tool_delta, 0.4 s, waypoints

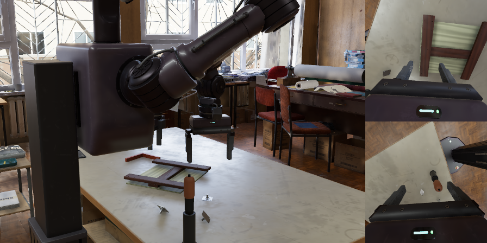R 77 347 1125, -1 100 0, -97 -1 -23, 110. L -122 461 1669, -2 100 1, 43 0 90, 68. Base. Camera 651, 0 21 98, 100 0 0

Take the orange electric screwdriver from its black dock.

R479522523501501482466 L500500500 B500500500
